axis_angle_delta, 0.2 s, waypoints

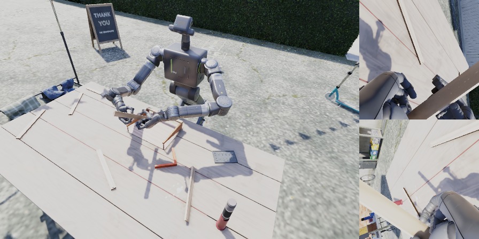R 608 2 258, -9 98 16, 64 18 -74, 12, tips 18 28 107, 17 65 108, 6 45 63, -10 43 56, -22 42 51. L 572 2 225, -1 -100 1, -66 2 75, 28, tips 16 -17 107, 16 -77 108, 6 -43 74, -10 -40 66, -21 -39 59. Base. Camera 1210 611 948, -68 -35 -65, -50 87 5

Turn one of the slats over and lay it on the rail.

right position: 0.0 0.0 0.0; rotation: -0.54 -0.84 0.02 0.1; gripper: 0.0; thumb: 0.0 0.6 -0.2; index: 0.1 -0.6 -0.3; middle: 0.0 0.0 0.0; ring: 0.0 0.0 0.0; little: 0.0 0.0 0.0
left position: -0.1 -1.5 0.0; rotation: 0.37 0.47 0.80 0.1; gripper: 2.8; thumb: 0.0 0.0 0.0; index: 0.0 0.0 0.0; middle: 0.0 0.0 -0.1; ring: 0.0 0.0 0.0; little: 0.0 0.0 0.0
